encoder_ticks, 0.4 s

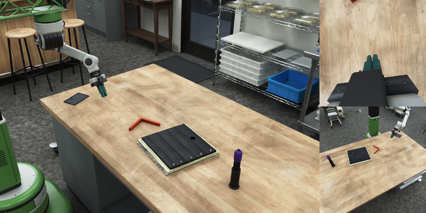R joints -81 76 126 122 -77 -46 46, 597 -25 91, 6 -48 -87, -100 -7 -3, 6. Torso joints 470. Base. Camera -328 -1723 1077, 55 68 -49, 77 -63 -1
1125,2909,3478,3441,1168,1525,2567,6,470,0,0,2048

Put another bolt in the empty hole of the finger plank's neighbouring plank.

1385,2897,3396,3426,1231,1395,2451,0,468,0,0,2048
